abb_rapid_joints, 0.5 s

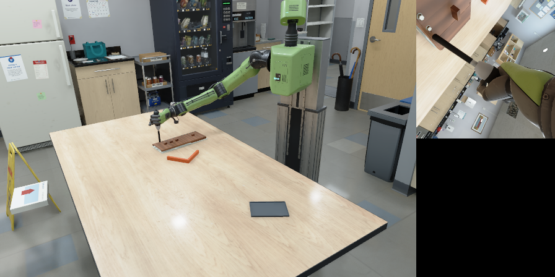R joints 2 52 65 17 -38, 566 -606 159, 73 -68 -4, 68 73 -3, 0, tips 35 64 103, 20 38 67, 5 37 66, -10 35 60. Torso joints 694. Base. Camera 1539 876 778, -65 -65 -40, -70 71 -4
MoveAbsJ [1.9,51.6,65.0,17.2,-38.0], vmax, fine, tool0;
g_MoveTo 0.0;
Set_thumb [35.2,64.4,102.7];
Set_index [19.8,38.0,66.9];
Set_middle [5.0,37.3,66.2];
Set_ring [-9.8,35.5,59.6];
Set_torso [694.4];
Set_base [0.0,0.0,0.0];

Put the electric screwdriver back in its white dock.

MoveAbsJ [1.3,52.3,65.9,17.2,-37.8], vmax, fine, tool0;
Set_thumb [34.7,65.2,101.5];
Set_index [20.8,44.0,57.9];
Set_middle [6.0,47.3,59.2];
Set_ring [-10.0,43.1,53.2];
